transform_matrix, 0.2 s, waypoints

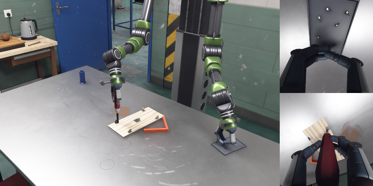R 610 -14 153, 0 1 -100, -50 -87 -1, 19, tips 0 -18 145, 12 18 145, -12 18 145. L 388 511 22, 4 1 -100, 33 94 2, 0, tips 0 4 128, 12 -4 130, -12 -3 130. Base. Camera 1447 882 836, -67 -59 -46, -67 75 2
right matrix: 0.868 -0.497 -0.003 0.610 -0.497 -0.868 0.012 -0.014 -0.008 -0.009 -1.000 0.153; gripper: 0.019; thumb: 0.000 -0.018 0.145; index: 0.012 0.018 0.145; middle: -0.012 0.018 0.145
left matrix: -0.943 0.331 0.040 0.388 0.331 0.943 0.010 0.511 -0.034 0.022 -0.999 0.022; gripper: 0.000; thumb: 0.000 0.004 0.128; index: 0.012 -0.004 0.130; middle: -0.012 -0.003 0.130
base: 0.000 0.000 0.000

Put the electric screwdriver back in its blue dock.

right matrix: 0.868 -0.496 -0.004 0.609 -0.496 -0.868 0.010 -0.014 -0.009 -0.007 -1.000 0.149; gripper: 0.004; thumb: 0.000 0.001 0.137; index: 0.012 0.002 0.139; middle: -0.012 0.002 0.139
left matrix: -0.943 0.331 0.039 0.389 0.331 0.943 0.010 0.511 -0.034 0.022 -0.999 0.022; thumb: 0.000 0.003 0.127; index: 0.012 -0.002 0.129; middle: -0.012 -0.001 0.129
